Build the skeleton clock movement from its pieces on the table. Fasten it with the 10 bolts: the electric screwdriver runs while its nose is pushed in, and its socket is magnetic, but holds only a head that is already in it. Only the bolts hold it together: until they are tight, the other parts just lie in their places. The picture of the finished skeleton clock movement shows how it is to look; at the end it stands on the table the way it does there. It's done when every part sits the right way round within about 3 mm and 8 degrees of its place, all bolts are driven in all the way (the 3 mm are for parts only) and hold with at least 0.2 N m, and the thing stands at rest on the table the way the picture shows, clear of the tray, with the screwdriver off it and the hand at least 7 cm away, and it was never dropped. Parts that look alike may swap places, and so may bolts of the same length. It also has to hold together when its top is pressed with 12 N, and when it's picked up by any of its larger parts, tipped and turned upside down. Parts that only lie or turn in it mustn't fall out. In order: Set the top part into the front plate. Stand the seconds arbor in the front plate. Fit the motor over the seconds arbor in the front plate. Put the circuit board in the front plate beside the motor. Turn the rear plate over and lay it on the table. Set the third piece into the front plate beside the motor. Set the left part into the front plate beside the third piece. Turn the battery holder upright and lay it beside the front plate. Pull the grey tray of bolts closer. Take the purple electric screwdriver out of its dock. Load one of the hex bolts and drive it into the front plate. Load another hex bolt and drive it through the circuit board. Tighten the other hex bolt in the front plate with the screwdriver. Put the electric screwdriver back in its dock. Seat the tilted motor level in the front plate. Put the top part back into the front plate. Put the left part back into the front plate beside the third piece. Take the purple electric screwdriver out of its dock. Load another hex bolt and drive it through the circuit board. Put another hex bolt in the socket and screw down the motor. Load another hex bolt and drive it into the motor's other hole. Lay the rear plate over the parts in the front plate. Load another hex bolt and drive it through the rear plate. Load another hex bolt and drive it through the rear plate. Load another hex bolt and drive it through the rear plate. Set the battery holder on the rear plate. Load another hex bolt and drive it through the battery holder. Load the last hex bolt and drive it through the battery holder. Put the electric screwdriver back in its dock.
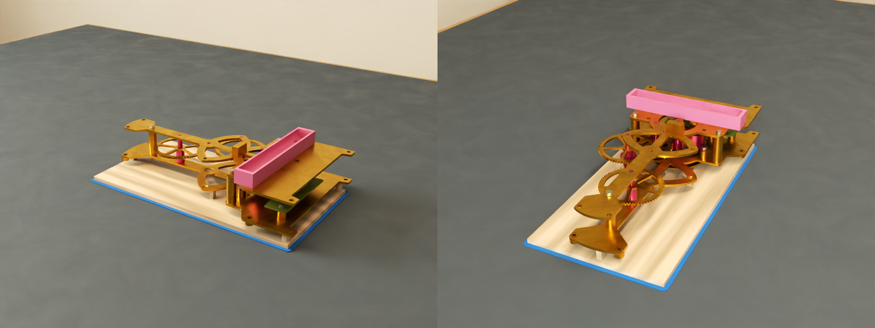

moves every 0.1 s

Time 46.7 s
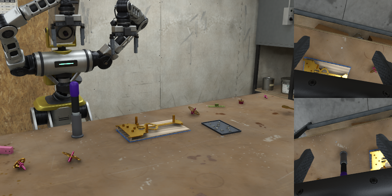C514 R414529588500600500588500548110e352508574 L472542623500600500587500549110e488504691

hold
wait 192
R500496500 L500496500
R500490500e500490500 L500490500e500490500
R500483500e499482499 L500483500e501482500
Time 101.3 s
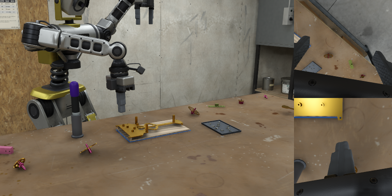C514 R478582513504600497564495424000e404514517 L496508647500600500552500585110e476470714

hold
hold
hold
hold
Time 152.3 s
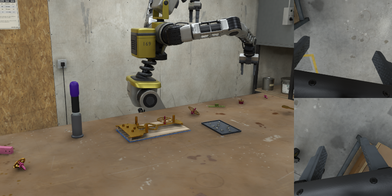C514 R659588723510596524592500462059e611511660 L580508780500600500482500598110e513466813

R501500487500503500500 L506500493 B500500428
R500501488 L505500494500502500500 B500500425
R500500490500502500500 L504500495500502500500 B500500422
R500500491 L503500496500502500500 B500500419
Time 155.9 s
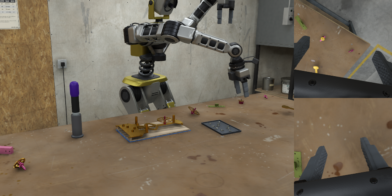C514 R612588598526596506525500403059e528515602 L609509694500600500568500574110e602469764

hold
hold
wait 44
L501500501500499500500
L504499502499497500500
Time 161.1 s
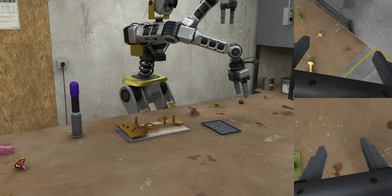C514 R612589597526596506525500403059e528516602 L614509697499600496558504581110e602471768

L520497514495485501500e497508516
L524499517494482502500
L526499520493480503500e498513521
L528501523493478505500
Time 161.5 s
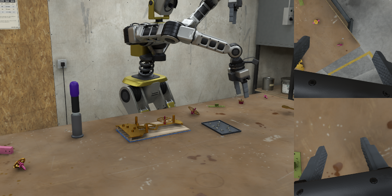C514 R612589598526596506525500403059e528516602 L624508704498599487535513593110e602476776

L529504525492476506500e498517522
L530508527492475507500
L530512528492474508500e499523521
L530517528492474509500
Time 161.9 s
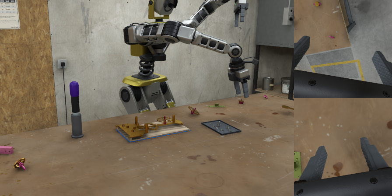C514 R612589598526596506525500403059e528516602 L635510714495597475502525597110e601485786

L529522527492474511500e501529518
L528528526493474513500
L526533522494475515500e505533512
L523539517494476516500
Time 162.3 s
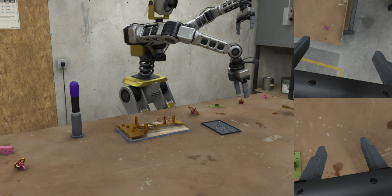C514 R612589598526596506525499403059e528516602 L647521726491591461460533585110e603500793

L521544511496477517500
L518547504497479518500e511534499
L515550498499481519500e514537494
L511551490500484519500
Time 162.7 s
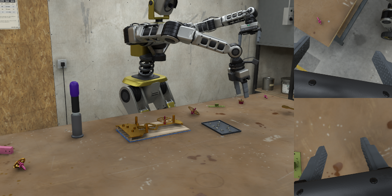C514 R612589598526596506525499403059e528516602 L657543729480584449424519562110e608515793

L508551483503486519500e517533484
L504549476505488518500e518529480
L502547470507489516500e518524476
L500544466509491514500e519522472
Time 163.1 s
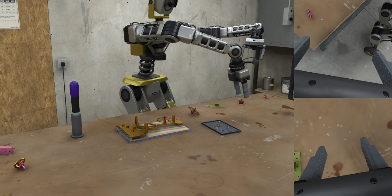C514 R612589598526596506525499403059e529516602 L659564720468580450411493546110e615529784

L497539464511493512500e519516469
L496534464512494510500e517511466
L496529464513495508500e517506464
L496526466515496505500e515502464
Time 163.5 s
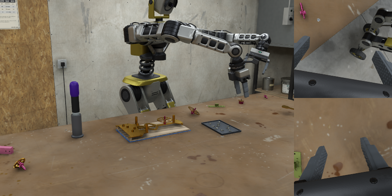C514 R612589598526596506525499403059e529515602 L658580704458582461411471534110e623534769

L498520468516496501500e514498464
L500514471516496499500e512493465
L502510475516496497500e510490466
L505506478515496494500e507488467
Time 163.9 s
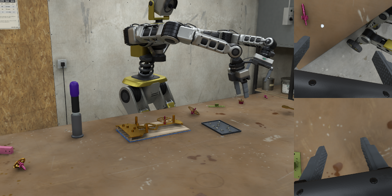C514 R612589598526596506525499403059e528516602 L658587691460589479409464521110e629532753

L507501481515496492500e505485469
L509499484514496491500e504483471
L512496487513496490500
L513491489511496489500e501482476
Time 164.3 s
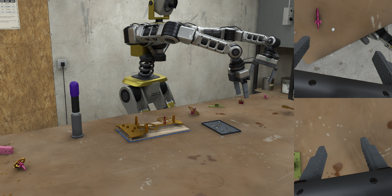C514 R612589597526596506525499403059e528516602 L662586684473596497404473508110e630525740

L513489492510495489500
L514488493509495489500e499482480
Re499505500 L514490495508496490500
L512487495506497491500e498485485
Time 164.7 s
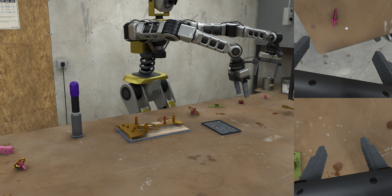C514 R612589597526596506525499403059e529514602 L667581681487599508401486500110e630519732

L510489498506497492500
L509487497504497493500
L506493499503498495500
L505496499502499497500
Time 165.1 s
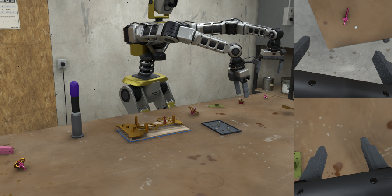C514 R612589598526596506525499403059e528516602 L671577680498599516400499494110e629514728

L503497499
L500499500500500499500
hold
hold
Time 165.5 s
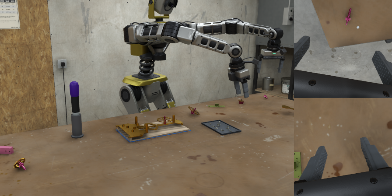C514 R612589598526596506525499403059e528516602 L672576679499599516400500494110e629514728

hold
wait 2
L500505500500500500460e499499497
Re501498501 L500517499500500500460
L500526499500500500460
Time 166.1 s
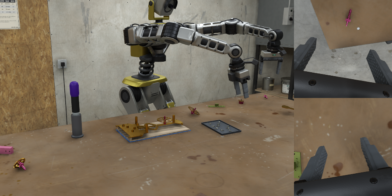C514 R612589598526596506525500403059e528516602 L672579679499599516400500494074e629514727

L500529499500500500460
L500527500500500501460
L500520501
L500513502500500500500
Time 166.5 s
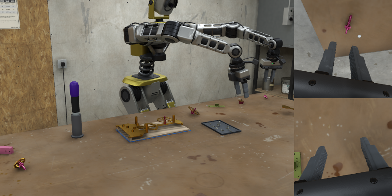C514 R612589597526596506525500403059e528515602 L672590679498599516400499494024e629519725

L500506501
hold
hold
hold
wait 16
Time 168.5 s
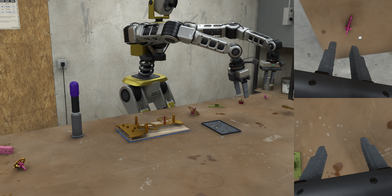C514 R612589598526596506525499403059e528515602 L672592679499599516400500494024e629520725

L500502501500500500490
L498512503
L496524505500501500500
L495528505
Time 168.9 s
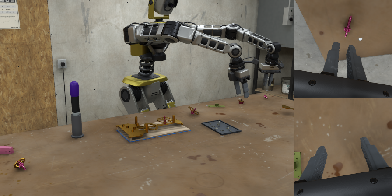C514 R612589598526596506525499403059e528515602 L671597681499599516400500495014e629522726

L495526504
L496520503
L498514503500501500500
L499507502
